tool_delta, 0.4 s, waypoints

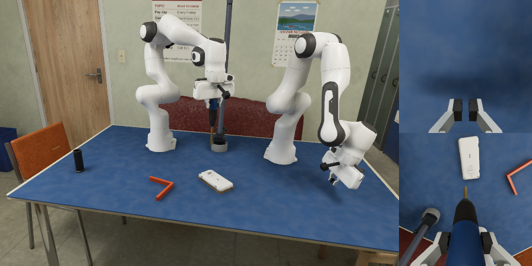R 71 316 1173, -1 100 0, -87 -1 -50, 37. L 612 612 1021, -26 96 10, -21 -16 97, 8. Camera 681, 1 36 93, 100 -2 0

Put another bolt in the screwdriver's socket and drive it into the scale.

R500500499500500500490 L379580484509490480501
